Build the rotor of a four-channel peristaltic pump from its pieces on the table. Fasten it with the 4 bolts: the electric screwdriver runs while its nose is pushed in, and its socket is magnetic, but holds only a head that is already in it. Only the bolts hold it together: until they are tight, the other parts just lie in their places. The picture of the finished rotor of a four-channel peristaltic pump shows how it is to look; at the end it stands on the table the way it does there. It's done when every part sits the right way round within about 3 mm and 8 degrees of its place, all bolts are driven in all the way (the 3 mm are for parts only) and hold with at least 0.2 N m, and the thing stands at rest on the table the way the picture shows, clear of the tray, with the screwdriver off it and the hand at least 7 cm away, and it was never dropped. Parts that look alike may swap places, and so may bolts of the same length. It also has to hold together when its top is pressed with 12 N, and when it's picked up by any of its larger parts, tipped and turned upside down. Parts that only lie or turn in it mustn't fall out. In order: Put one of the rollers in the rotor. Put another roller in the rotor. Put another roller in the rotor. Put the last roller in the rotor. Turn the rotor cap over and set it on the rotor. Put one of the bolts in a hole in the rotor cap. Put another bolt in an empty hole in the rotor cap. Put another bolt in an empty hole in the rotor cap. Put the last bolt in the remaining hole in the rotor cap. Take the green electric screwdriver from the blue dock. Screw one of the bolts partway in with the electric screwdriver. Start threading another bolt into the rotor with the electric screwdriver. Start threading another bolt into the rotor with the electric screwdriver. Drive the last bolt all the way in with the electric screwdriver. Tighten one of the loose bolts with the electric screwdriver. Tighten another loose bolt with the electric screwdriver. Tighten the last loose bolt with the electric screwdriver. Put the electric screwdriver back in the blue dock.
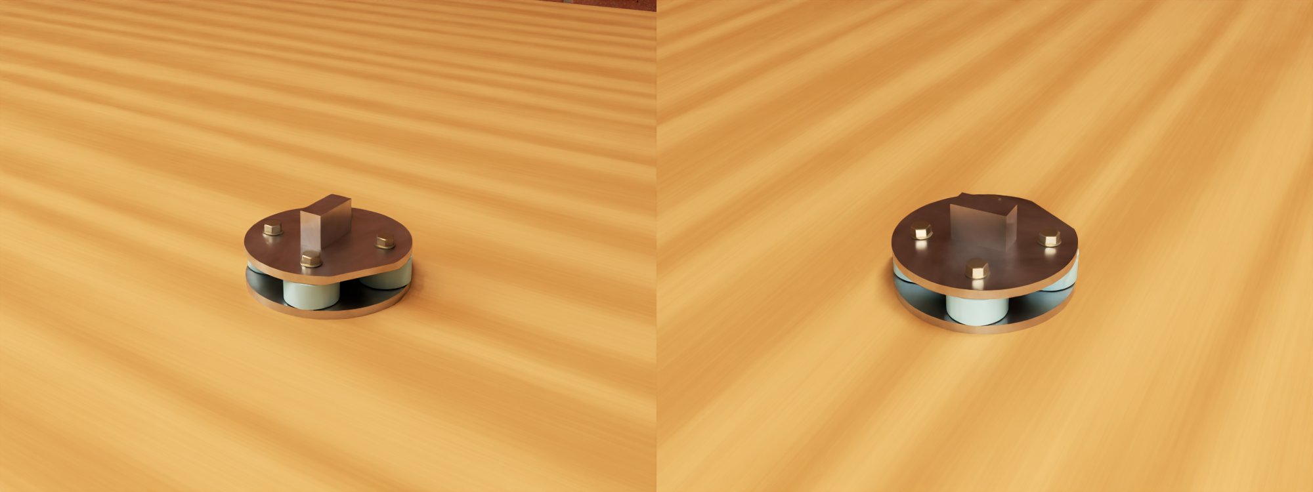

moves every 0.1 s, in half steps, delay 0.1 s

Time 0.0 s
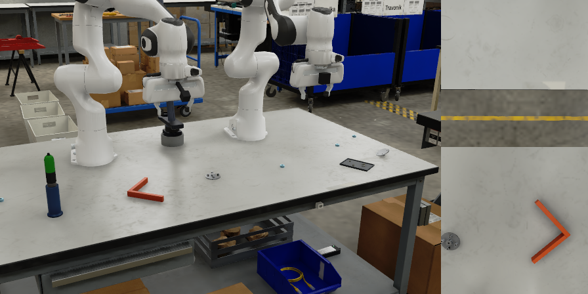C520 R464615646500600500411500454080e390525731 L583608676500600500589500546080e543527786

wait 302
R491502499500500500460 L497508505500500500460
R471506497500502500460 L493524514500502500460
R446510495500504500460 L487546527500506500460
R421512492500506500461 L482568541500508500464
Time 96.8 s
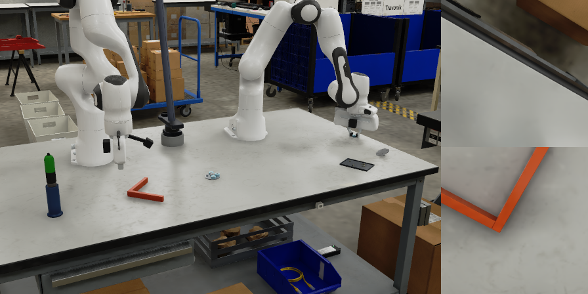C520 R420659637500600500519500402025e385526710 L656688809500600500584500446017e590545804

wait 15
L498490499
L496470495
L486454481
L467452456501504498500
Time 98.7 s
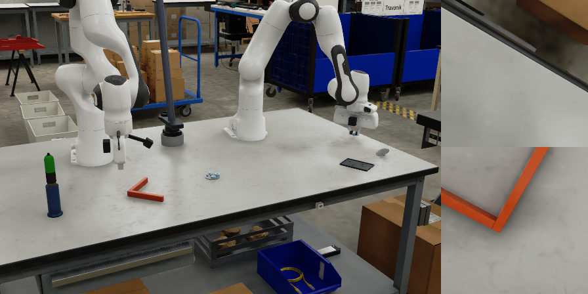C520 R420659637500600500519500402025e385526710 L656684808501600500584499446017e588543804

L448464431501508498500
L437478419502510497500
L432490415502512497500
L432496415501512496500
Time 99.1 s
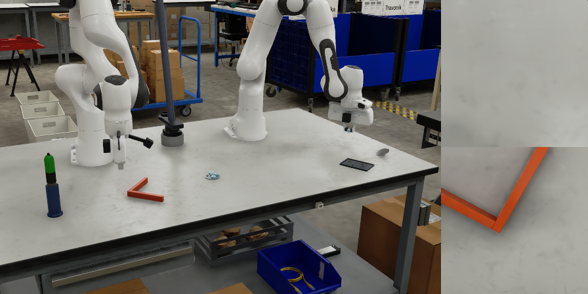C520 R420659637500600500519500402025e385526710 L644677793503600501581498441017e578536799

L433500414499512497500
L433502414501512498500
L432500415502512497500
L432502418501512496500
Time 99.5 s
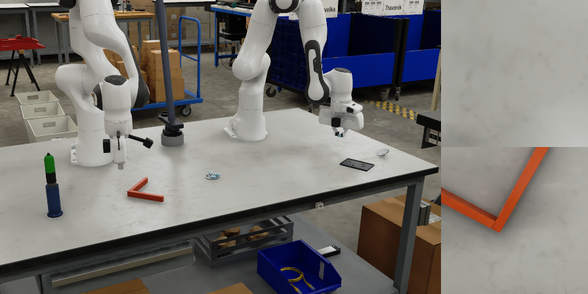C520 R420659637500600500519500402025e385526710 L630677775506600502576497435017e571533793

L432502418501512496500
L430500419502512497500
L427496419502512497500
L427496419502512497500
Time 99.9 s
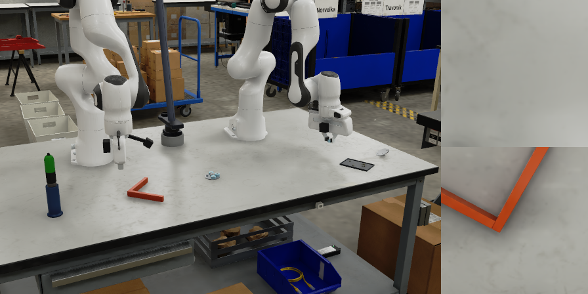C520 R420659637500600500519500402025e385526710 L615677757510600502570495428017e564532786

L426496421502512497500
L426496424502512497500
L422496426501512496500e456498475
L416498428502512497500
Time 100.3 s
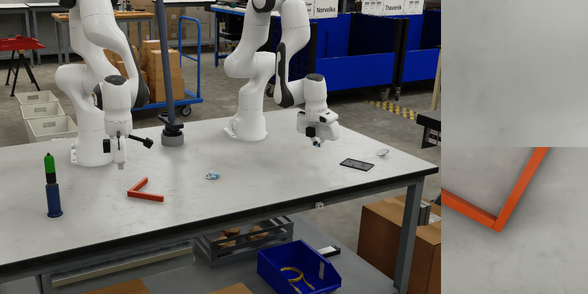C520 R420659637500600500519500402025e385526710 L600676740513599503563494423017e555531780

L412500431502512497500
L411498435502512497500
L409498438502514497500
L411498442502514497500
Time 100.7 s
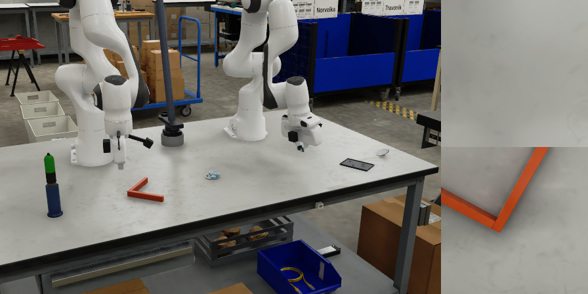C520 R420659637500600500519500402025e385526710 L581676725516599504557494418017e546531775

L409500448502512497500
L407500449502510497500
L403498451502512497500
L403496454502512497500
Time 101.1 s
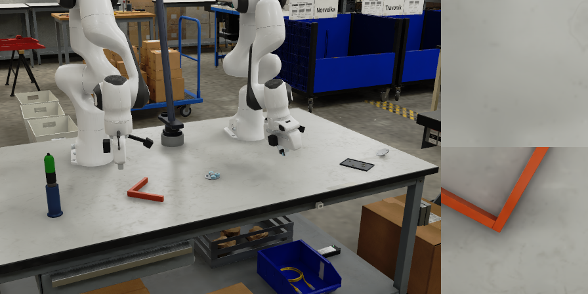C520 R420659637500600500519500402025e385526710 L561676713519598504549494413017e539532772

L403496458502512497500e458506491
L400500462504512498500
L398502462502512497500
L398504465503512495500
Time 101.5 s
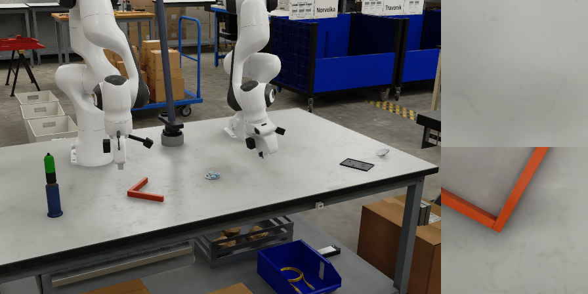C520 R420659637500600500519500402025e385526710 L540675704522597505541495409017e530533769

L398502465503512495500
L395502465504510498500
L395502463502510497500
L398504462502512497500
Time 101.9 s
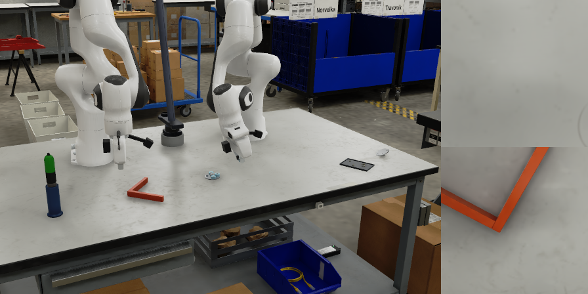C520 R420659637500600500519500402025e385526710 L518676696525597506534497406017e522536766

L402504463502512497500
L404504467504510498500
L414508471504510498500e457528481
L429514476502510497500
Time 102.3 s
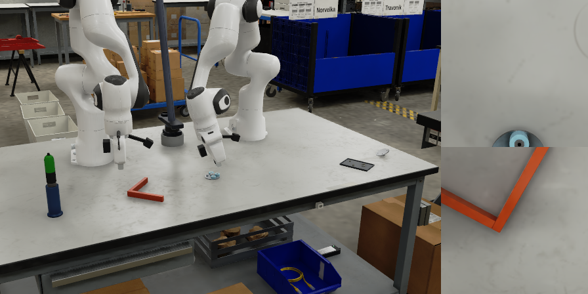C520 R420659637500600500519500402025e385526710 L497677689528596507526499404017e514542761

L454520483
L477522492
L493520496500502500500
hold
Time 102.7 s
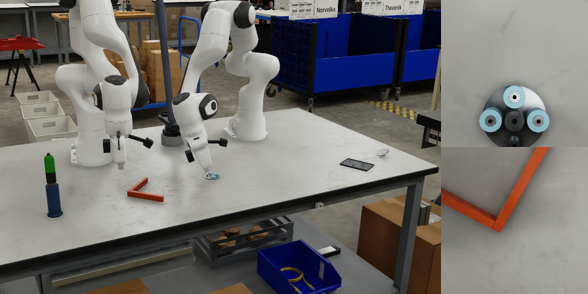C520 R420659637500600500519500402025e385526710 L489681685530595507523500403017e507547757

L500502500
hold
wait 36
L500502500
L500506500501498498500
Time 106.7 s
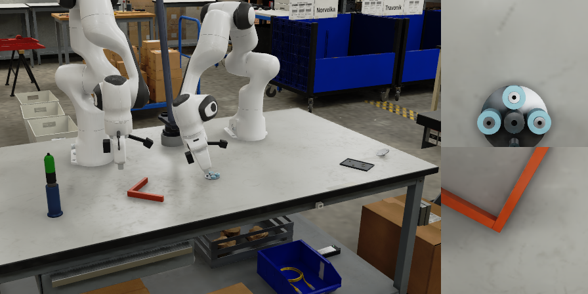C520 R420659637500600500519500402025e385526710 L489682685530595507522500402017e507548756

L500510500
L500508500501500498500
L500506500
L500506500
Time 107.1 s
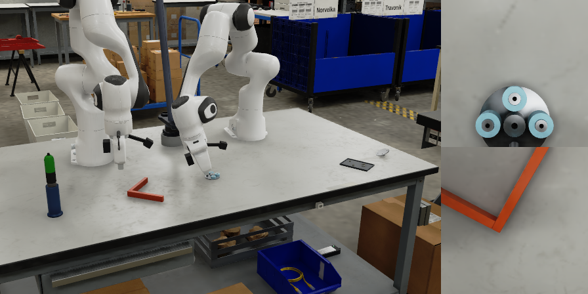C520 R420659637500600500519500402025e385526710 L489684685531595508523500403017e506549755

L500506500
L500506500
L500504500
L502504501
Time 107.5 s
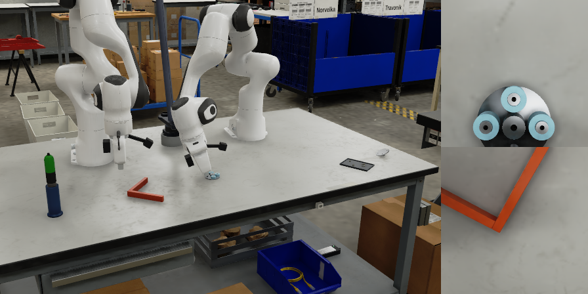C520 R420659637500600500519500402025e385526710 L488685685531595507523500403017e506550755

L503502499
hold
L504502501501500503500
L504500501498500513500
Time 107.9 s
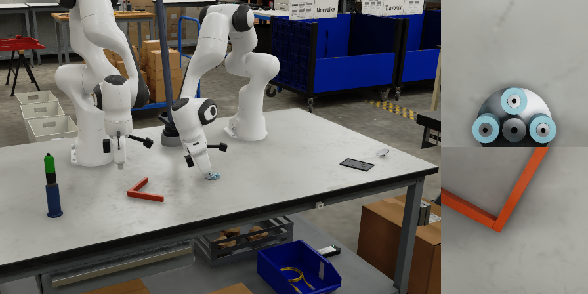C520 R420659637500600500519500402025e385526710 L489685685531595508523500403017e506550755

L504500501495500521500
L502500501494500527500
L502500501494500530500
L504502501494498530500
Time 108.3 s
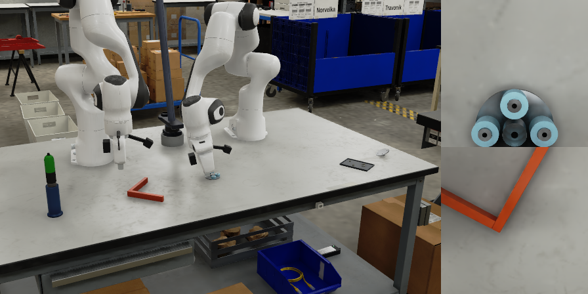C520 R420659637500600500519500402025e385526710 L489685686516599504522500403017e511548754

L503502499495498525500
L503504499497500515500
L500506500
L500510500
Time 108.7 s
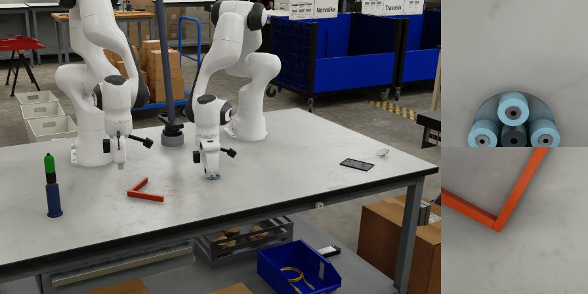C520 R420659637500600500519500402025e385526710 L490686686501600501523501403017e518547753

L500508500
hold
L500500500
hold
hold
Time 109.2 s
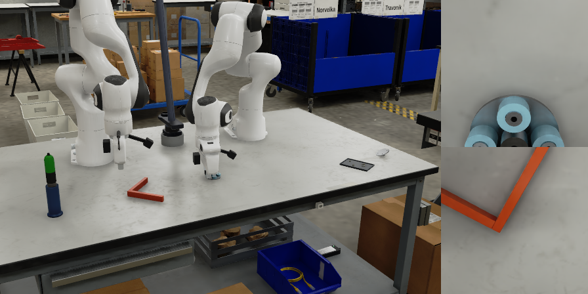C520 R420659637500600500519500402025e385526710 L490687686501600501523501403017e517548752

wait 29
L500500500500500500514
L500500500500500500508
hold
hold
hold
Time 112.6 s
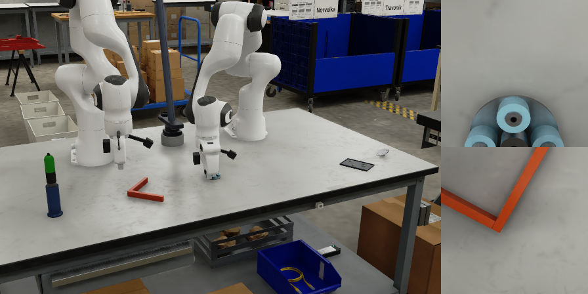C520 R420659637500600500519500402025e385526710 L490687686501600501523501403025e517548752

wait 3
L500496500
L503478499
L511458502500496500500
L537450510499490502500
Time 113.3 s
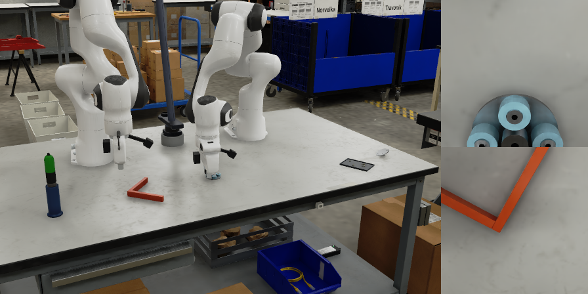C520 R420659637500600500519500402025e385526710 L490685686501600501523501403025e518547753

L562456523500482500540
L580468528500472500540
L585478531500466500540
L588488531501464498500
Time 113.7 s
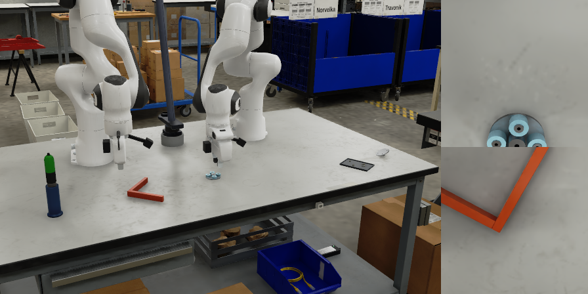C520 R420659637500600500519500402025e384526710 L501676690501600500535500406043e524539761

L583492527500464500500
L581496526500464500500
L579498527500464500500
L577498525501464498500
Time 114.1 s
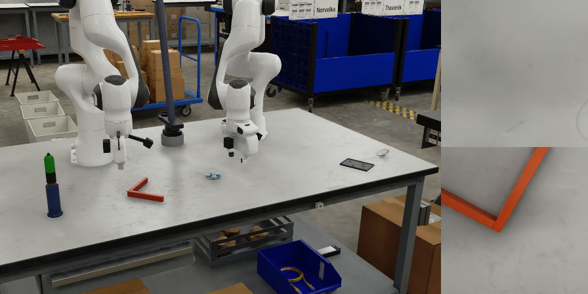C520 R420659637500600500519500402025e385526710 L520674696501600500559500419068e529534767

L577500525501464498500
L578498524500464500500
L577500525500464500500
L575498524500462500500
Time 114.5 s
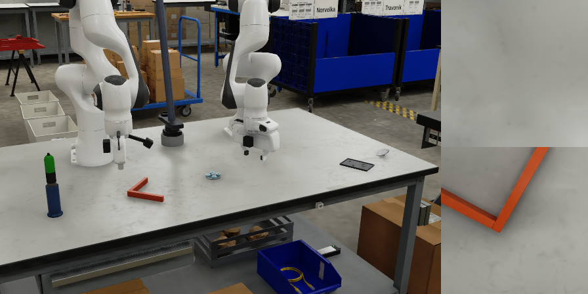C520 R420659637500600500519500402025e385526710 L536674702501600500579499438068e534532770

L574498526501464498500
L575496524501464498500
L574496526500464500500
L574496526500464500500
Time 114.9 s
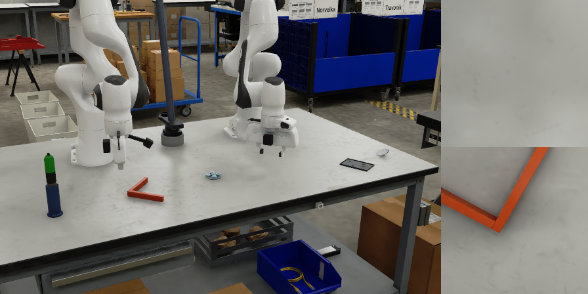C520 R420659637500600500519500402025e385526710 L552673707501600500593499462068e538531773

L574498526500464500500
L577500525500464500500
L577500525500464500500
L576498527501464498500e512502501
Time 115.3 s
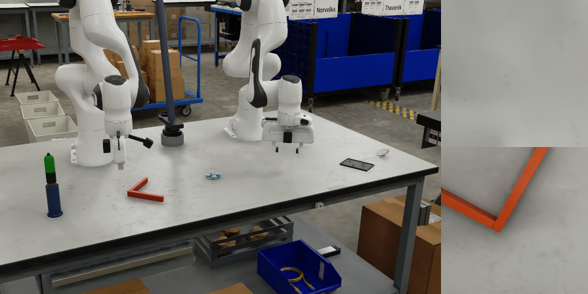C520 R420659637500600500519500402025e385526710 L569673713500600500599500489068e542531775

L573498528501464498500
L575500524501464498500
L580500525500464500500
L580498525498464499500
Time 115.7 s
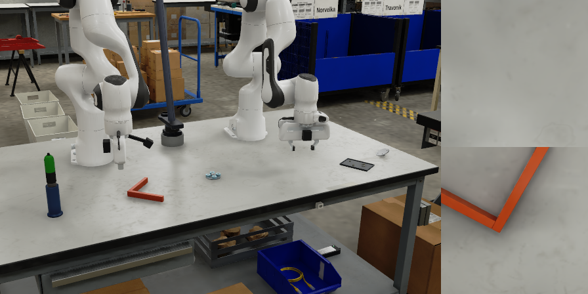C520 R420659637500600500519500402025e385526710 L585672719500600500599500516068e546531775

L577498525498464499500
L576498527501464498500
L576496527501464498500
L575496524500462500500
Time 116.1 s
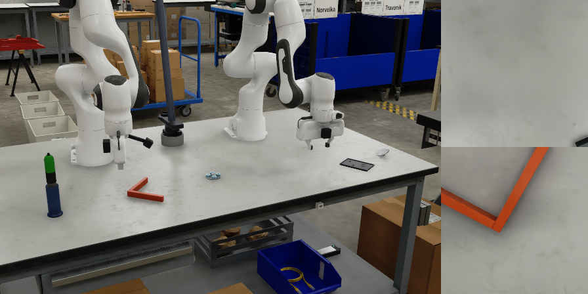C520 R420659637500600500519500402025e385526710 L601672725500600500591500542068e550532774

L577496525500462500500
L577498525500464500500
L578496524498464499500
L577496525501464498500
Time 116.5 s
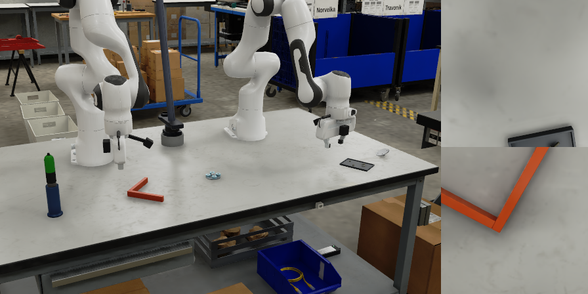C520 R420659637500600500519500402025e385526710 L618671731500600500576500566068e555534773

L579496527501464498500
L576498527500464500500
L577500528498464499500
L577500525498464499500e526522479
